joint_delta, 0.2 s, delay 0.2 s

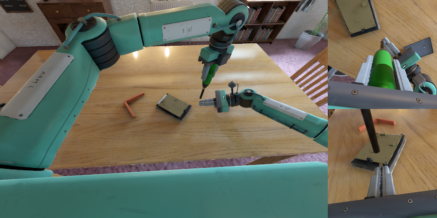R joints 36 66 -58 104 -39 43 -88, 531 -228 60, 18 92 -34, 98 -19 0, 2. L joints 99 -11 -87 70 -83 94 -73, 534 -212 242, 0 0 -100, 42 -91 0, 35. Torso joints 562. Base. Head -3 54. Camera 128 -7 583, 58 -3 -81, -5 -100 0

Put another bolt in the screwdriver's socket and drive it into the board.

R494493499490534509463498 L501499501498501502499465 B500500500
